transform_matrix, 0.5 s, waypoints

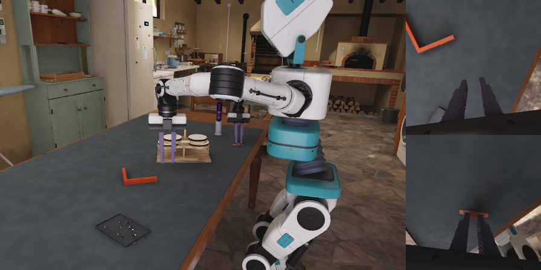R 341 -365 781, -16 45 -88, -94 -34 0, 17. L 459 330 908, 0 0 -100, -91 -42 0, 27. Base. Camera 24 1240 1311, 30 -91 -29, -94 -33 4
right matrix: 0.297 -0.941 -0.161 0.341 -0.828 -0.338 0.447 -0.365 -0.475 0.000 -0.880 0.781; gripper: 0.017
left matrix: 0.422 -0.907 -0.002 0.459 -0.907 -0.422 -0.002 0.330 0.001 0.002 -1.000 0.908; gripper: 0.027
base: 0.000 0.000 0.000

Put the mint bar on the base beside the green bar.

right matrix: 0.091 -0.995 -0.046 0.363 -0.913 -0.101 0.396 -0.350 -0.399 0.006 -0.917 0.812; gripper: 0.000
left matrix: 0.420 -0.907 0.000 0.460 -0.907 -0.420 -0.002 0.330 0.002 0.001 -1.000 0.907
